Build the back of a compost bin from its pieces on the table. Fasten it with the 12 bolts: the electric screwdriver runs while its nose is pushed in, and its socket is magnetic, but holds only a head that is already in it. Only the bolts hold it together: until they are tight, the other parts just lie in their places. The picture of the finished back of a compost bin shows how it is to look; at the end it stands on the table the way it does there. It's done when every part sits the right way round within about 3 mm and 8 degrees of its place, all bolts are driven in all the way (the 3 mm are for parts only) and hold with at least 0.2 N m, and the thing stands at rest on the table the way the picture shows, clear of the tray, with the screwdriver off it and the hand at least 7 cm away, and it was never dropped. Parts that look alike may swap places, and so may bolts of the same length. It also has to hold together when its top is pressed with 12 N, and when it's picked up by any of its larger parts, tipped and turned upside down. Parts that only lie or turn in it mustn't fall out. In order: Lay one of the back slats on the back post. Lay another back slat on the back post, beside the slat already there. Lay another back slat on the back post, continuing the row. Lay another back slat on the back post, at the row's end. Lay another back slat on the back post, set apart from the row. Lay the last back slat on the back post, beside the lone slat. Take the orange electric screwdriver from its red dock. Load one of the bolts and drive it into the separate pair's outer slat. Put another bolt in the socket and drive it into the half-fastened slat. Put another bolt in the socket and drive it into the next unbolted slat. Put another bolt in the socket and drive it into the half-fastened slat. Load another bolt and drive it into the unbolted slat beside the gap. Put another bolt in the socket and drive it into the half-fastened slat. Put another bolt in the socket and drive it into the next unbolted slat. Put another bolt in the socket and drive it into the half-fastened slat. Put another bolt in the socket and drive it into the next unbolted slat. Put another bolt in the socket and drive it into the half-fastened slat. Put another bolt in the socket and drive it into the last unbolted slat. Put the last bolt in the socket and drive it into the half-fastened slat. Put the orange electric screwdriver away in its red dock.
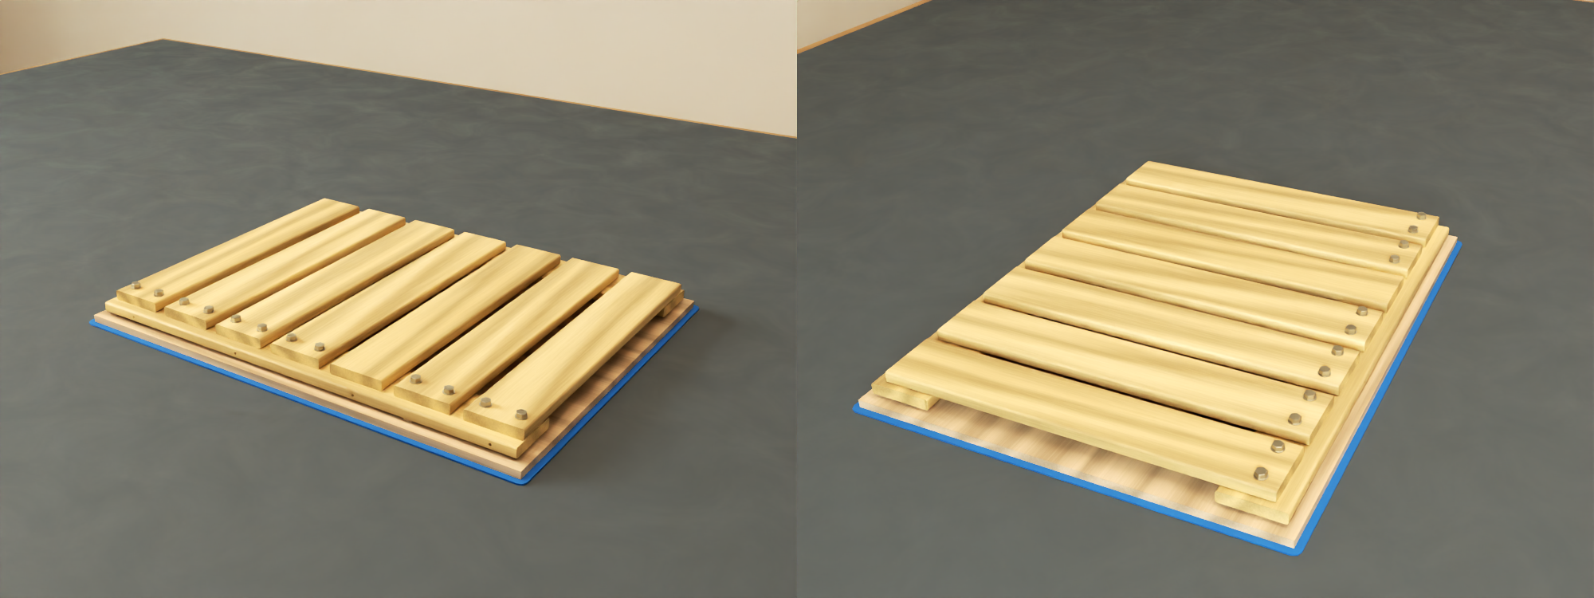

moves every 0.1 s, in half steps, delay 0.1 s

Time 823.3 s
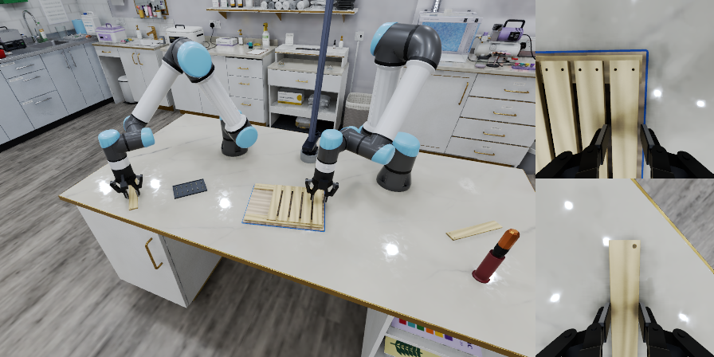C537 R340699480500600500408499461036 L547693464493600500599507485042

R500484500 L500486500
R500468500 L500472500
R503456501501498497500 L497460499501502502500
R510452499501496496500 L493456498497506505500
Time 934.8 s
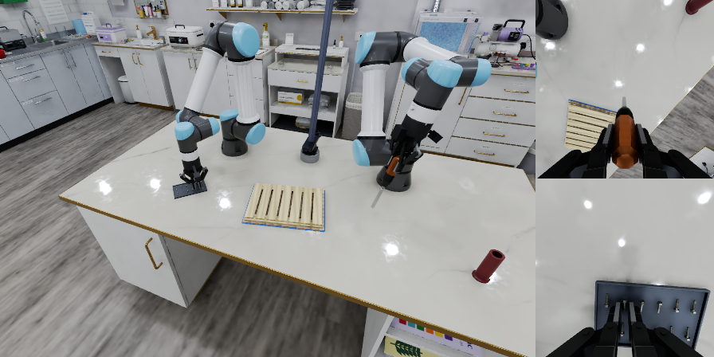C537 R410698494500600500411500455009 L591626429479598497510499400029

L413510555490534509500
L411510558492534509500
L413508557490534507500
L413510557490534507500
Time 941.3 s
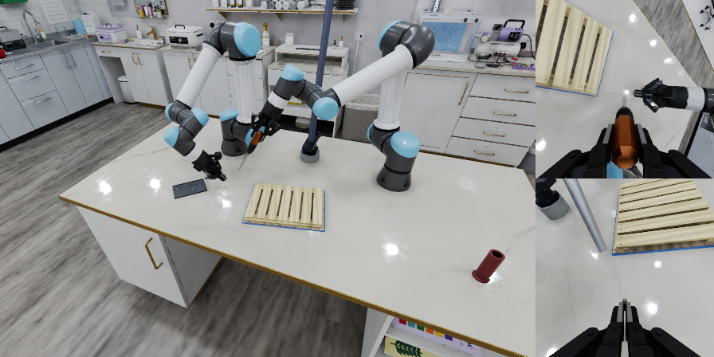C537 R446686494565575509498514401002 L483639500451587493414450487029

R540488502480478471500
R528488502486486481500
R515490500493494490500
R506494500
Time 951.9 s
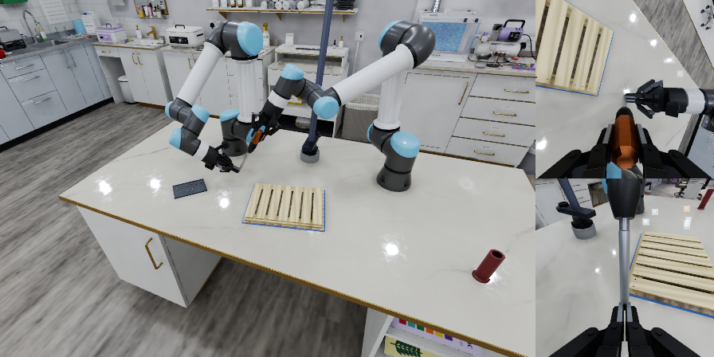C537 R458677497577563511513500401002 L483638500451587493414451487029

R503498501
R500502500
R498502501
hold
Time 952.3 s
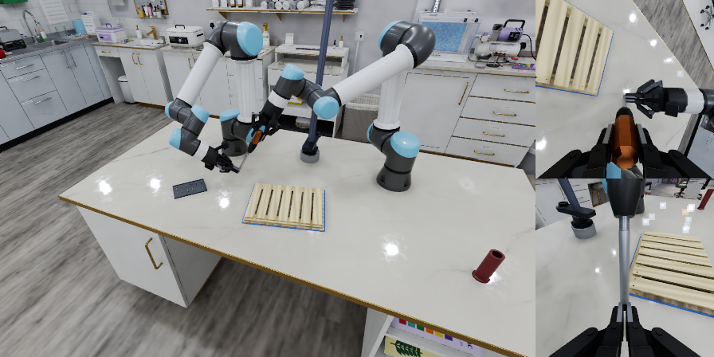C537 R458678497577563511513501401002 L483638500451587493414450487029

hold
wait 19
R500502500
R500504500499500498514
R502502499500500500504
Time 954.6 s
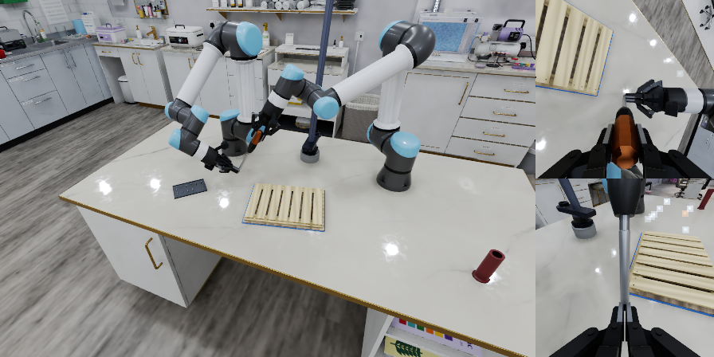C537 R458678497577563511514501401002 L483639500450587493414450487029

R502500499500500500500
hold
R500500500500500500497
hold
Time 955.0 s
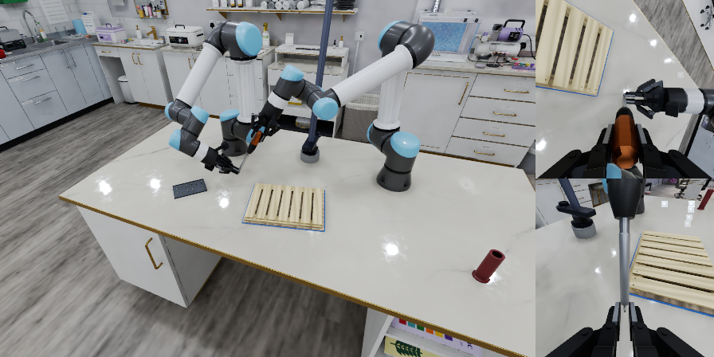C537 R458678496577563511514500401011 L483639500451587493414450487029

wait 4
R498500501
R494496500
R484490497 L502496499
R475484495498498501500 L506492500
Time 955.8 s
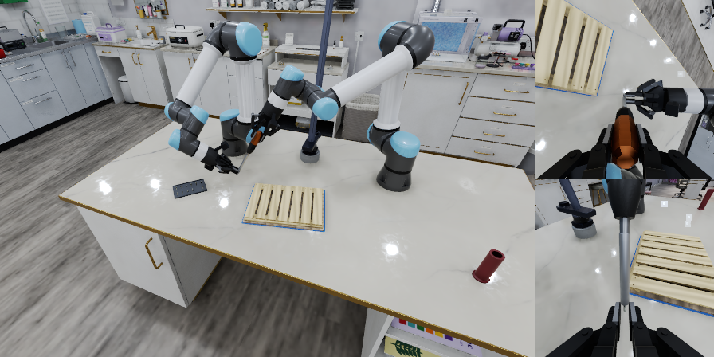C537 R457678496577563511514500401010 L483639500450586493415449487029

R469484495494496502495 L508488499501500496500
R467490496489490504504 L508482499500500494500
R461502498480482509500 L503490495501500485500
R508500499504504499500 L498504501501500502500
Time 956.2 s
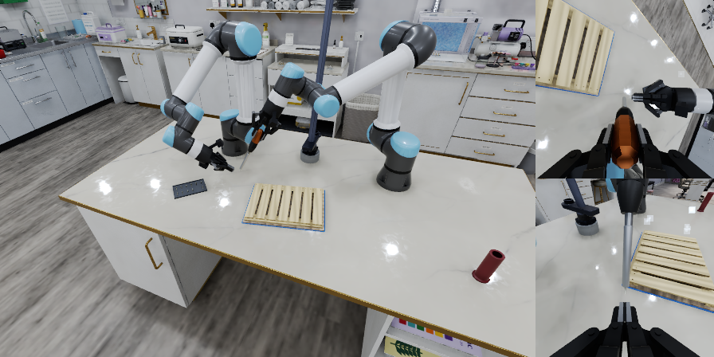C537 R450675496575565511519494402009 L484636500453588493413453487029

R528498502
hold
R500500500 L500498500
hold
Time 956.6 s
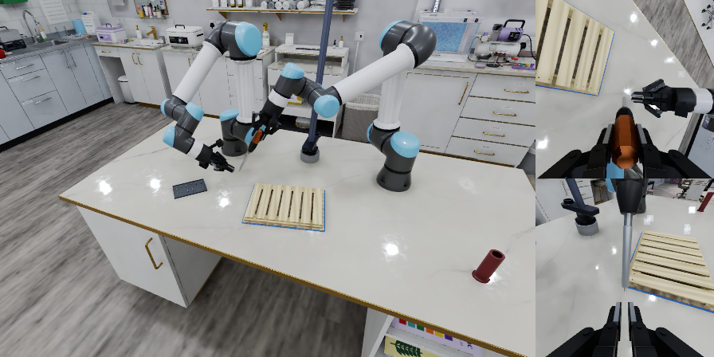C537 R452675496576564511516498401009 L484637500452587494414451487029

hold
R485502500491492505500 L499500496499500492500
R453510498471474514500 L494502489503500476500
R430514497454458521500 L490508482506500460500
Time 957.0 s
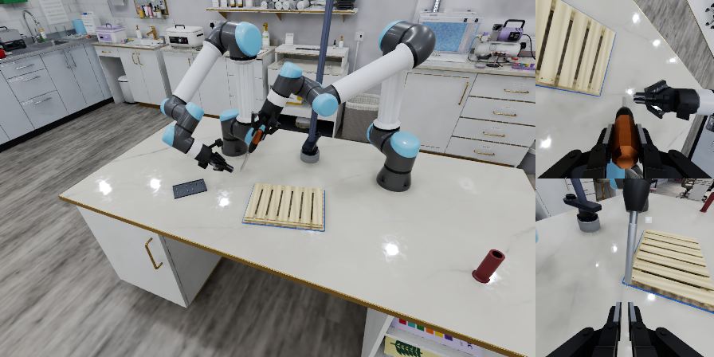C537 R448676496572568510524489404009 L483638499459591494410459487029

R425518497449450525500 L487516479506500452500
R427518496454446525500 L487524479506500454500
R425520496456444527500 L489532485507500462500
R424518497459442528500 L491530490504500473500
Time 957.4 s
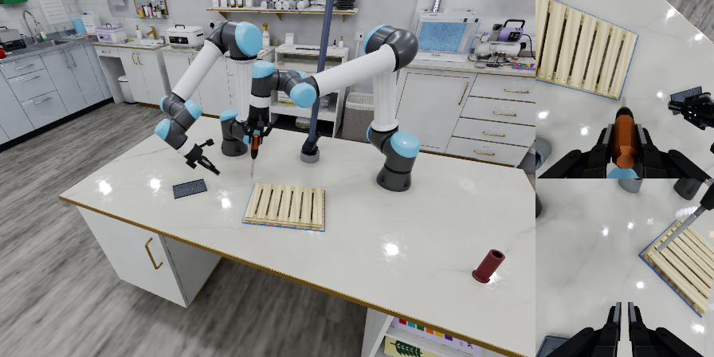C537 R431680495555583508563465430009 L481643495492600499401492485029

R421516496461438529500 L494522494501500485500
R421516496465436530500 L497512497
R424516497470436531500
R425518496474434531500
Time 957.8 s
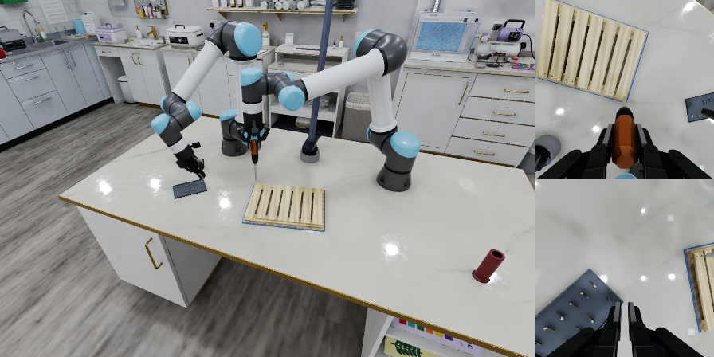C537 R414684494533594505592469477009 L480647494499600500401499485029

R423518495477432533500
R427516496483436531500
R434514496486440530500
R448516496491450524500
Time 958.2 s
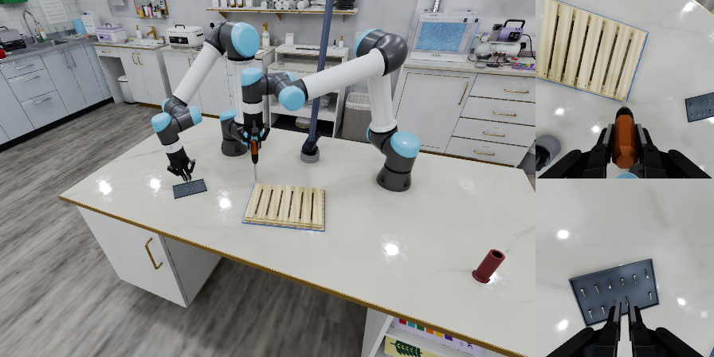C537 R398687493510599501596490527009 L480647494498600500401498485029

R463522497495464518500
R477524499498478513500
R487518500498488507500
R494512500
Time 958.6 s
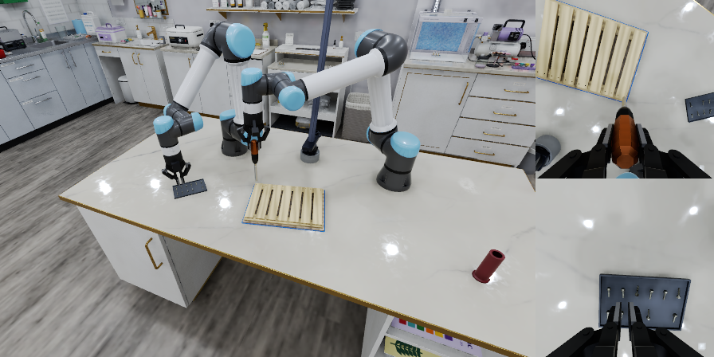C537 R392692493501600500589499545009 L480647494498600500401498485029

hold
hold
hold
hold
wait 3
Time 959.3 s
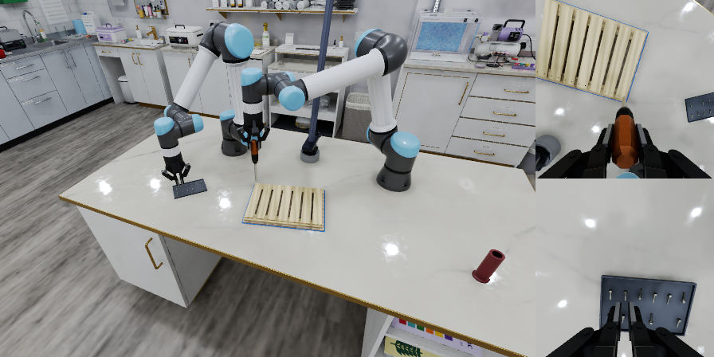C537 R392692493501600500589500546009 L480647494498600500401498485029

hold
hold
hold
hold
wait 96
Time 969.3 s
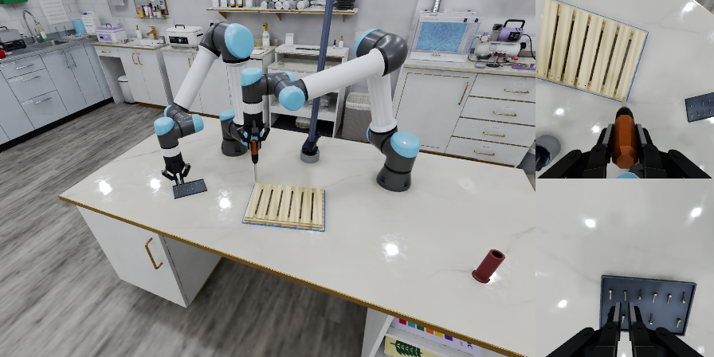C537 R392692493501600500589500546009 L480647494498600500401498485029

hold
hold
hold
hold
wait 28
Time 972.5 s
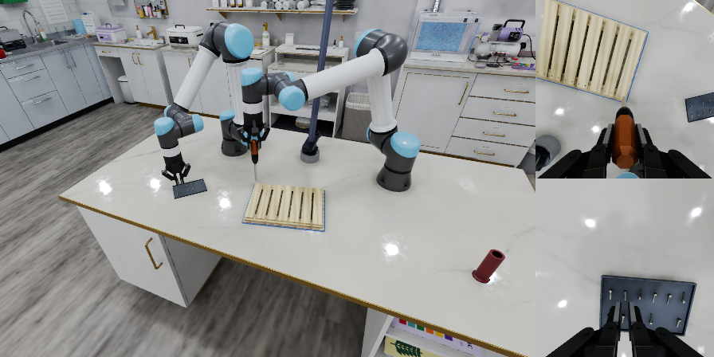C537 R392692493501600500589500546009 L480647494498600500401498485029

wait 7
R500502500 L500500500
R501508502 L500504500
R501512502 L500506500
R501516502501498502500 L500504500
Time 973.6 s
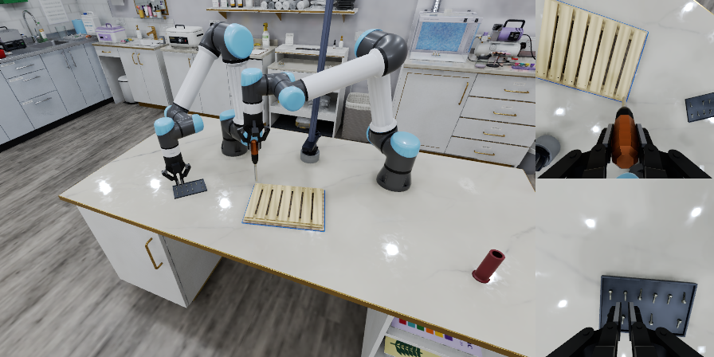C537 R392693493500600500589500546009 L480647494498600500401498485029

R501516502 L500502500
R500516500
R500514500 L500500500
R500510500 L500500500
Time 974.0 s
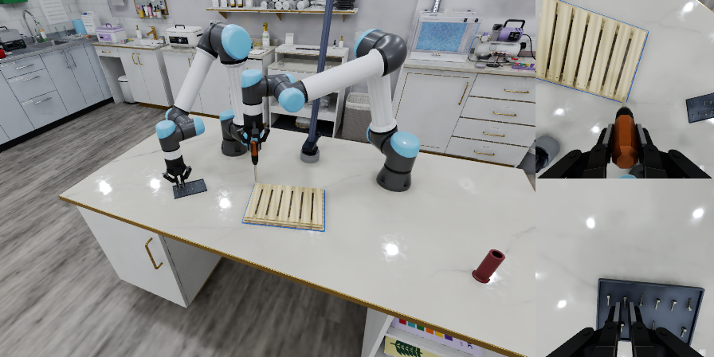C537 R392697493500600500589500546009 L480648494498600500401498485029

R500508500
L502500499
L500502500
R500502500 L500504500
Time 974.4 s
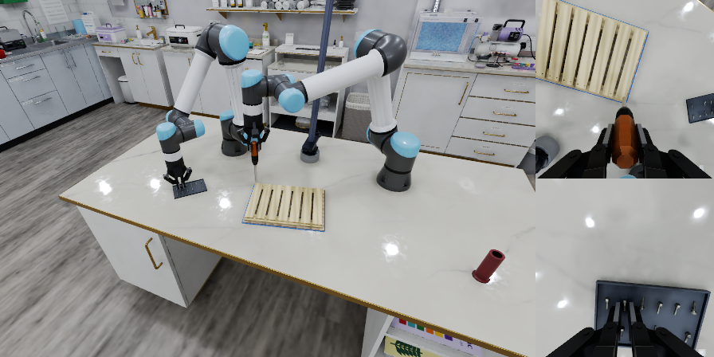C537 R392698493500600500589500546009 L480648494498600500401498485029

L500506500
L500508500
L498510501
L499510503
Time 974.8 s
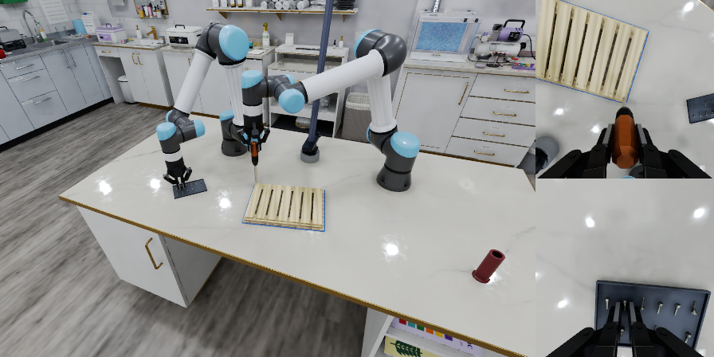C537 R392698493500600500589500546009 L480649494498600500401498485029

L501510502
hold
hold
hold
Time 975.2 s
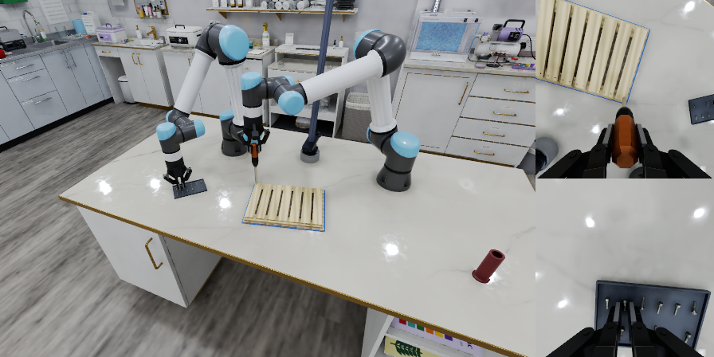C537 R392698493500600500589500546009 L480651494499600500401499485029

hold
hold
hold
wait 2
L499498498501500502500
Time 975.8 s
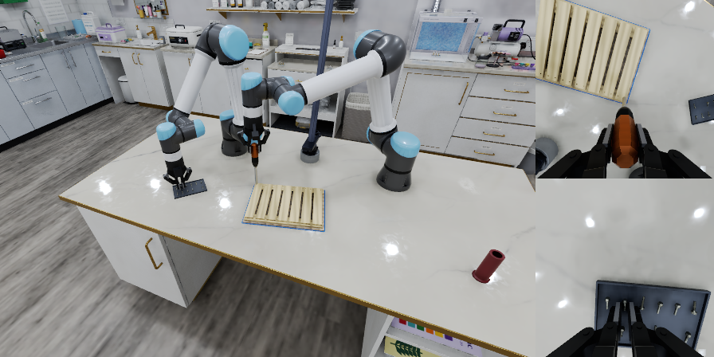C537 R392698493500600500589500546009 L480651494499600500401499485029

hold
hold
hold
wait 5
R500502500500500500495 L498500501
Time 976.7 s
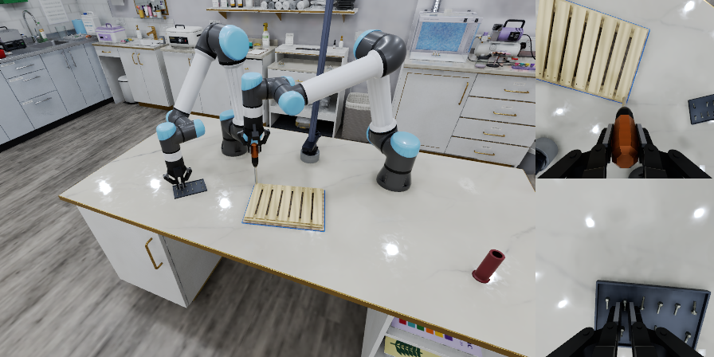C537 R392698493500600500589500546009 L480651494498600500401498485029

L500502500
L501506502
L501508502
L501510502
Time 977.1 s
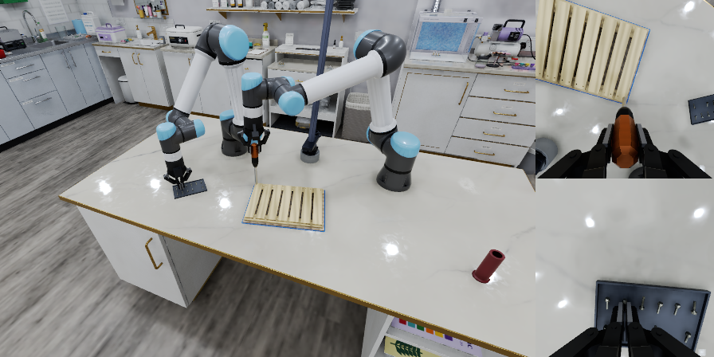C537 R392698493500600500589500546002 L480651494499600500401498485029

R500496500 L500510500501500502500
R500490500
R500476500
R504466501499502498500
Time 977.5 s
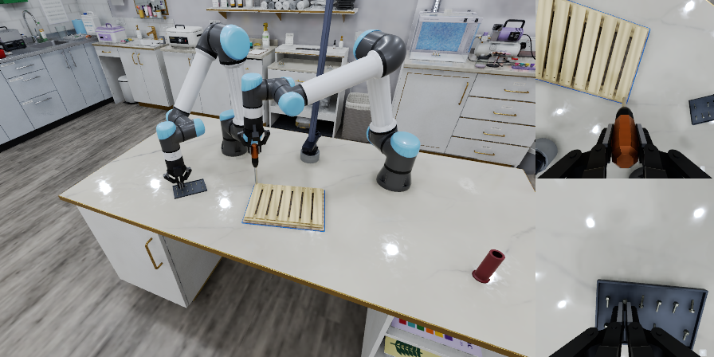C537 R392695493500600500589500546002 L480651494499600500401499485029

R510468499501510496500
R519478500501518491500
R534488500504530486500
R548492499508544481500
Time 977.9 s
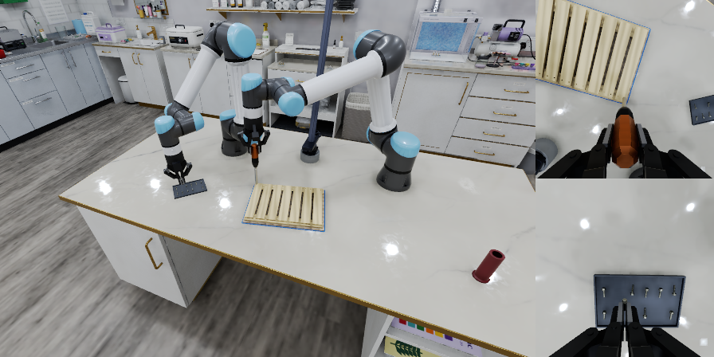C537 R397690493506600501594494533002 L480651494499600500401499485029

R561494501511554475500
R572492502514562470500 L498508501
R578494502519568469500
R578494500526568469500
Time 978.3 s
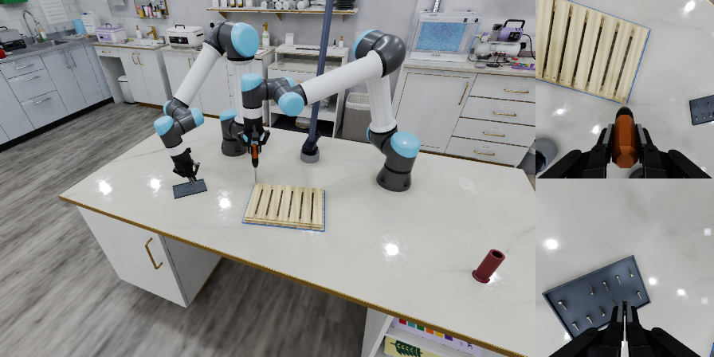C537 R412689494527596504596474487002 L480652494499600500401499485029

R580494500530566469500 L500506500
R580494500532564469500
R578494502536562469500
R578494502541562470500
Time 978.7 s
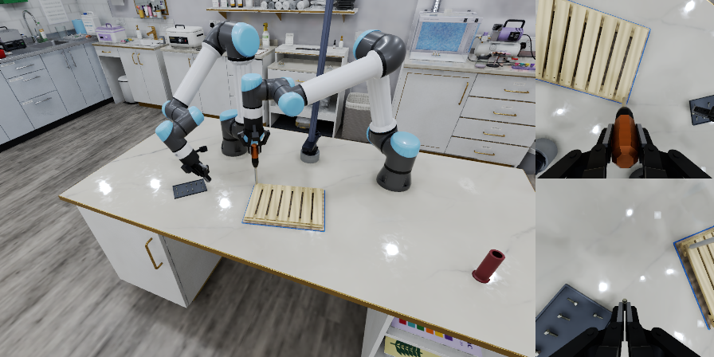C537 R429687494549587507570465438002 L480652494499600500401499485029

R580492500545558471500
R575492499546554473500 L498508501
R570492501545548475500
R559492500541540478500
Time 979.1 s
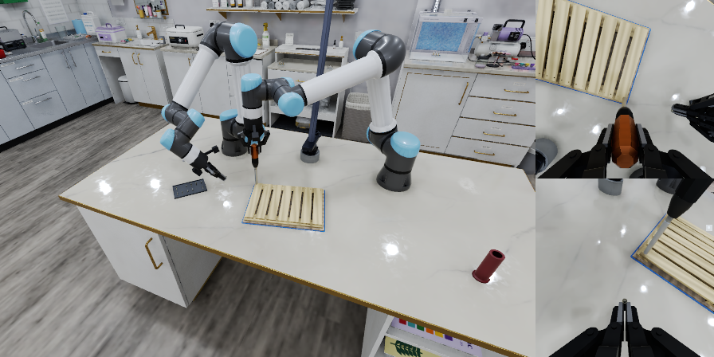C537 R446686494568572510533482407002 L480652494499600500401499485029

R546492500534530481500 L500506500
R534490500523520486500
R521490500514512491500
R513492500507506496500 L498508501
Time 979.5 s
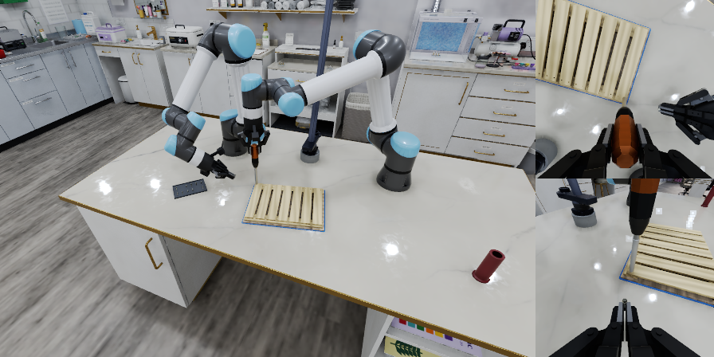C537 R454684494577563511515499401002 L480652494499600500401499485029

hold
hold
R500500500
hold
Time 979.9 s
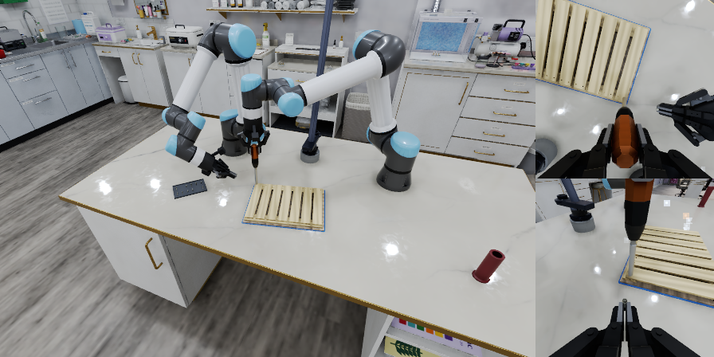C537 R454683494577562511514500401002 L480652494499600500401499485029

L500508500
hold
hold
hold
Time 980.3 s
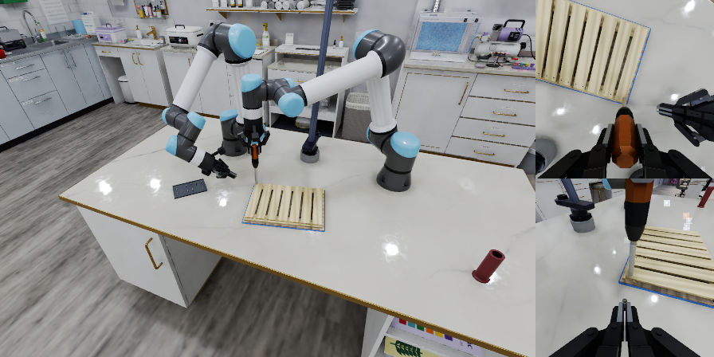C537 R454683494577562511514500401002 L480652494499600500401499485029

L500508500
hold
hold
hold
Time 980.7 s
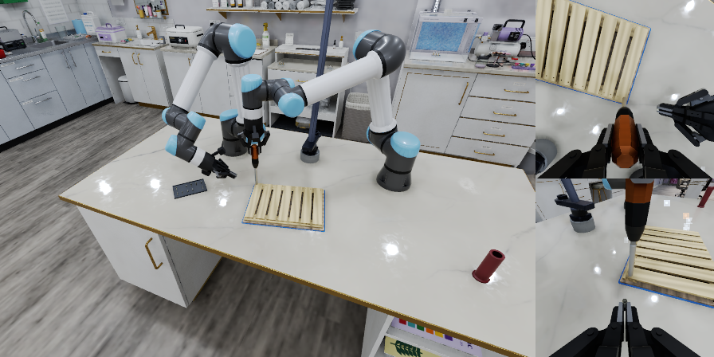C537 R454683494577562511515500401002 L480652494499600500401499485029

hold
hold
hold
hold
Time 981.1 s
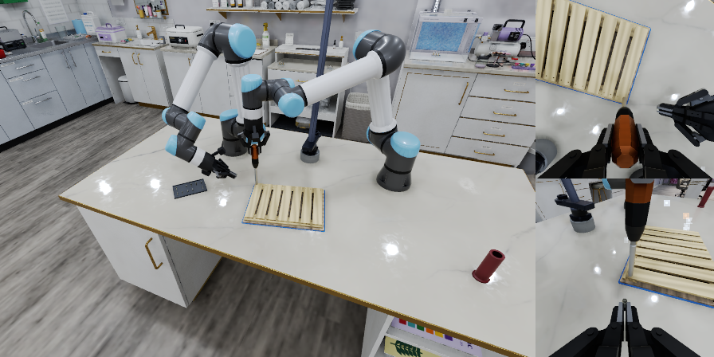C537 R454683494577562511515500401002 L480652494499600500401499485029

hold
hold
L500508500
hold
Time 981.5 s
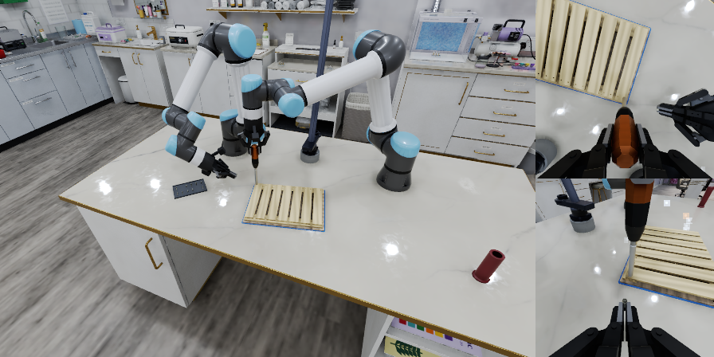C537 R454683494577562511515500401002 L480652494499600500401499485029

hold
hold
hold
hold
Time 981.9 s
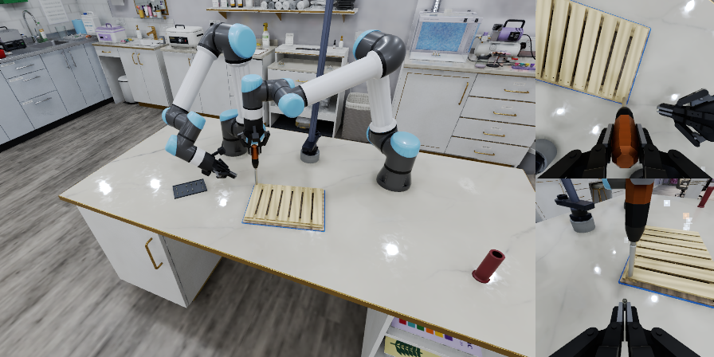C537 R454683494577562511515500401002 L480652494499600500401499485029

hold
hold
hold
hold
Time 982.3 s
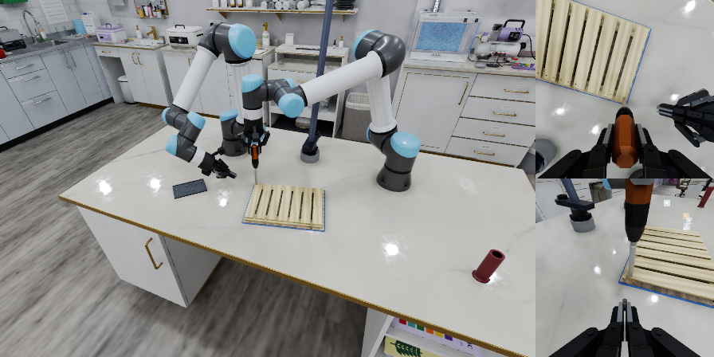C537 R454683494577562511515500401002 L480652494499600500401499485029

hold
hold
hold
hold
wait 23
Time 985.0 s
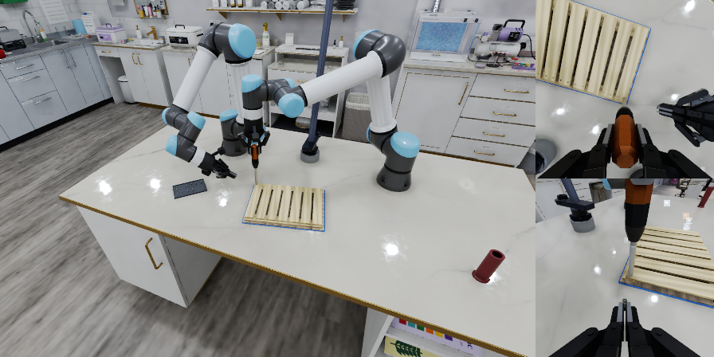C537 R454683494577562511515500401002 L480652494499600500401499485029

hold
hold
hold
hold
